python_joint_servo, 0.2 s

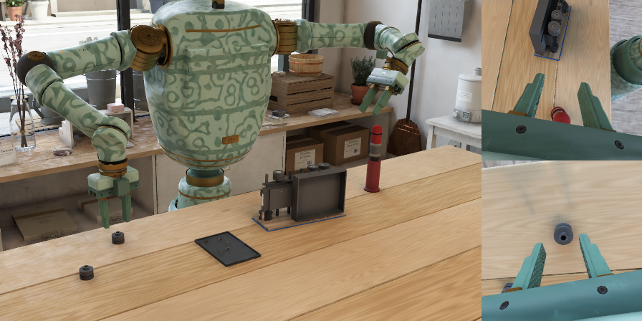R joints 53 86 -70 110 100 -79 41, 364 -464 60, 0 0 -100, -13 99 0, 46. L joints 98 73 -89 105 150 -84 -47, 455 269 256, -1 -64 -77, -99 11 -8, 46. Torso joints 296. Base. Camera 1655 -979 680, -78 53 -32, 56 83 1
right.servo_j([0.926, 1.508, -1.225, 1.920, 1.748, -1.375, 0.711])
right.gripper.move(0.046)
left.servo_j([1.714, 1.266, -1.550, 1.826, 2.610, -1.467, -0.827])
left.gripper.move(0.046)
torso.move(0.296)
base.move(0.000, 0.000, 0.000)

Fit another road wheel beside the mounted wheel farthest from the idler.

right.servo_j([0.907, 1.486, -1.235, 1.902, 1.716, -1.346, 0.708])
